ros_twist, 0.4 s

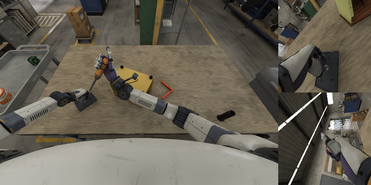R 497 207 419, -7 67 74, 99 15 -5, 0, tips 67 95 79, 21 41 78, 5 37 74, -11 34 71, -29 44 75. L 491 404 32, 4 0 -100, -96 27 -3, 0, tips 18 -41 105, 19 -54 107, 7 -45 62, -10 -43 56, -22 -42 51. Base. Head 0 58. Camera 119 0 718, 53 0 -85, 0 -100 0

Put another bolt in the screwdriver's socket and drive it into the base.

right_twist: {linear: {x: 0.000, y: 0.000, z: 0.000}, angular: {x: 0.00, y: 0.00, z: 0.00}}
right_gripper: {position: 0.000}
right_thumb: {thumb_x: 0.000, thumb_y: 0.000, thumb_z: 0.000}
right_index: {index_x: 0.000, index_y: 0.000, index_z: 0.000}
right_middle: {middle_x: 0.000, middle_y: 0.000, middle_z: 0.000}
right_ring: {ring_x: 0.000, ring_y: 0.000, ring_z: 0.000}
right_little: {little_x: 0.000, little_y: 0.000, little_z: 0.000}
left_twist: {linear: {x: 0.001, y: 0.003, z: 0.006}, angular: {x: 0.00, y: 0.00, z: 0.00}}
left_gripper: {position: 0.000}
left_thumb: {thumb_x: 0.000, thumb_y: 0.000, thumb_z: 0.000}
left_index: {index_x: 0.000, index_y: 0.000, index_z: 0.000}
left_middle: {middle_x: 0.000, middle_y: 0.000, middle_z: 0.000}
left_ring: {ring_x: 0.000, ring_y: 0.000, ring_z: 0.000}
left_little: {little_x: 0.000, little_y: 0.000, little_z: 0.000}
cmd_vel: {linear: {x: 0.000, y: 0.000}, angular: {z: 0.000}}
head: {pan: 0.00, tilt: 0.00}
